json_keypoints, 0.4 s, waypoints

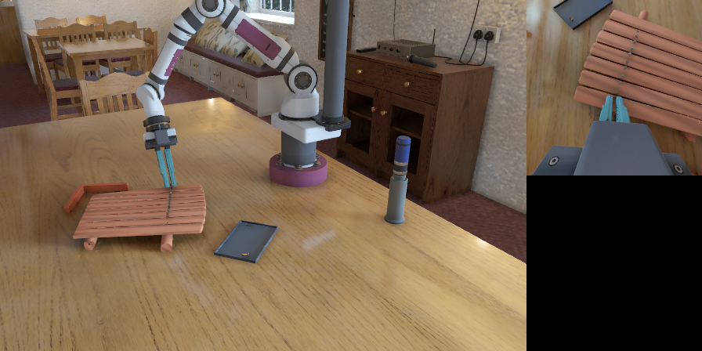R 377 -34 49, 2 49 -87, 99 -10 -3, 6. Camera 664 1038 550, -43 -81 -41, -88 47 -1
{"arm": {"points": [373.7, -93.7, 153.7, 363.6, -33.2, 49.8, 389.5, -35.8, 49.0]}}

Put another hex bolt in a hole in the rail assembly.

{"arm": {"points": [373.9, -92.9, 152.2, 366.5, -33.5, 47.7, 386.5, -35.4, 47.1]}}
